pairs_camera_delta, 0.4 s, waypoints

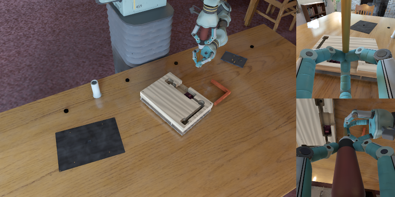R 259 -276 1103, 0 64 77, 97 -17 14, 26, tips 0 -22 144, 21 11 146, -14 9 143. L 253 -182 1219, -62 67 -40, -71 -70 -8, 0, tips 0 7 132, 7 -4 132, -6 -4 132. Base. Camera 1002, 1 -64 -77

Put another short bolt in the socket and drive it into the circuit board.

R: position x=-1 y=-12 z=-14 grip=-15 thumb thumb_x=-1 thumb_y=+23 thumb_z=-13 index index_x=-32 index_y=-19 index_z=-22 middle middle_x=+25 middle_y=-14 middle_z=-19 | L: position x=+0 y=+0 z=+0 thumb thumb_x=+0 thumb_y=-3 thumb_z=-2 index index_x=-5 index_y=+3 index_z=-4 middle middle_x=+4 middle_y=+2 middle_z=-3 | base forward=+0 left=+0 turn_left=+0.0
